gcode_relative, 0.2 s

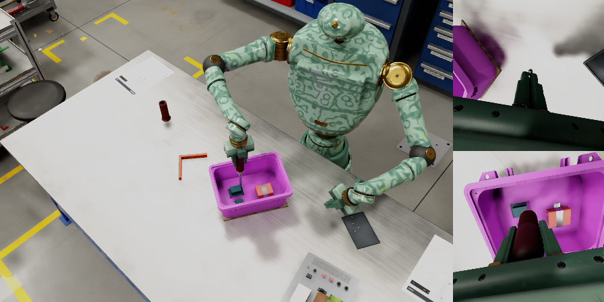R 522 -213 194, 0 0 -100, -71 71 0, 35. L 485 160 76, -6 -55 -83, 33 78 -54, 2. Base. Camera 1448 302 1521, -55 -34 -76, -47 88 -6

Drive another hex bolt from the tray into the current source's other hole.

T1 G91 G1 X0.0 Y0.0 Z0.0 A0.0 B0.0 C0.0 S22.2
T2 G91 G1 X-1.4 Y-13.7 Z1.2 A-1.1 B9.4 C13.8 S0.3
